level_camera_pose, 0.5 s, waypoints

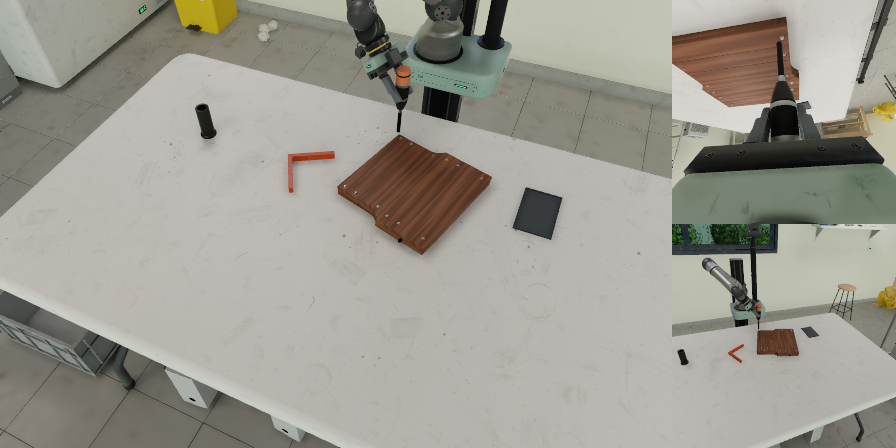R 148 902 1179, 47 75 -47, 70 0 71, 36. Base. Camera 1849, -2 77 63, 100 3 0
R537726545547575453570500571036 B500500500

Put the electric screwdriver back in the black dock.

R488719550512575434598500518026
